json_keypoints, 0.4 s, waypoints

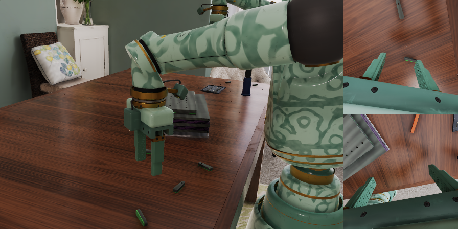R 406 -301 262, 0 0 -100, 0 -100 0, 110. L 343 465 101, -1 0 -100, -79 61 0, 60. Base. Camera 97 986 391, 34 -89 -31, -93 -37 4
{"right": {"points": [406.7, -301.8, 382.0, 406.4, -236.3, 262.2, 406.1, -366.3, 261.7]}, "left": {"points": [343.6, 464.9, 220.6, 311.0, 489.1, 100.8, 374.4, 440.0, 100.4]}, "base": [0.0, 0.0, 0.000]}

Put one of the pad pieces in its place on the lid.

{"right": {"points": [407.0, -301.8, 381.8, 406.7, -236.4, 262.0, 406.4, -366.4, 261.5]}, "left": {"points": [330.7, 516.6, 182.4, 300.7, 543.7, 62.5, 359.3, 489.0, 62.2]}}
